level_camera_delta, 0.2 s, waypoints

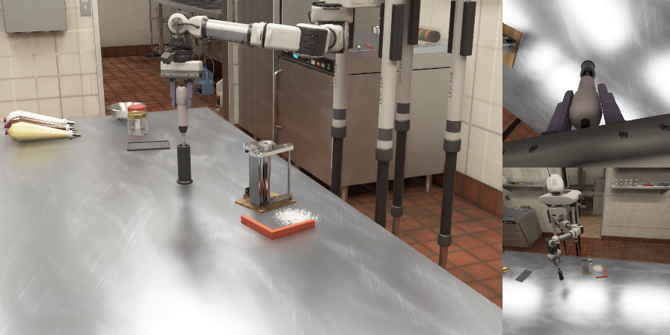R -201 410 1916, -2 100 -9, -99 0 16, 35. Base. Camera 648, 0 30 95, 100 1 0

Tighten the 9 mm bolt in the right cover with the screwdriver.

R501464501500500500490
